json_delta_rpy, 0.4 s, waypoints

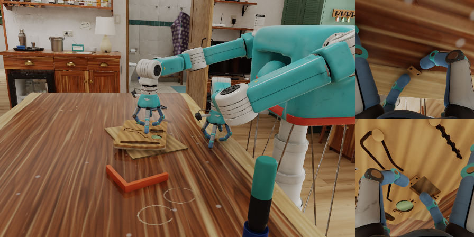R 548 -68 811, 0 0 -100, -99 10 0, 26, tips 0 -20 111, 96 0 109, 0 20 111, -94 0 111. L 286 -47 759, -1 0 -100, 90 -44 0, 25, tips 0 19 111, 96 0 109, 0 -20 111, -96 0 109. Base. Camera 577 951 1166, -13 -94 -30, -99 12 5

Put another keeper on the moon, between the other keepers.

{"right": {"position": {"x": 0.0, "y": 0.0, "z": -0.5}, "index": {"index_x": 0.5, "index_y": 0.0, "index_z": -0.2}, "middle": {"middle_x": 0.0, "middle_y": 0.1, "middle_z": -0.1}, "ring": {"ring_x": -3.2, "ring_y": 0.0, "ring_z": -2.9}}, "left": {"position": {"x": -0.2, "y": 0.4, "z": 1.7}, "grip": 0.18, "thumb": {"thumb_x": 0.0, "thumb_y": -1.8, "thumb_z": 0.6}, "index": {"index_x": -0.7, "index_y": 0.0, "index_z": 0.5}, "middle": {"middle_x": 0.0, "middle_y": 3.1, "middle_z": 0.6}, "ring": {"ring_x": -0.2, "ring_y": 0.0, "ring_z": 0.3}}}
